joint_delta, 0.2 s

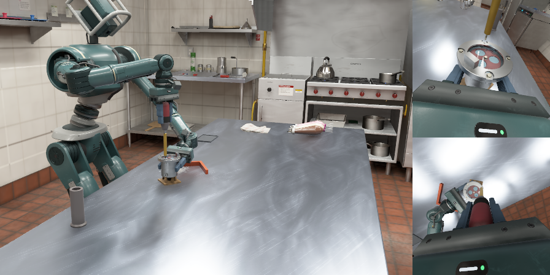R joints 86 49 -77 101 -92 100 -110, 474 -232 257, 3 -1 -100, -33 -95 0, 36. L joints 48 -1 -71 47 -54 44 -94, 472 -196 61, -7 -95 -30, -100 7 0, 63. Torso joints 407. Base. Camera 1095 -1598 553, -31 92 -24, 95 32 1

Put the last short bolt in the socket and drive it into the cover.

R496502499500497496498464 L500500500500500500501490
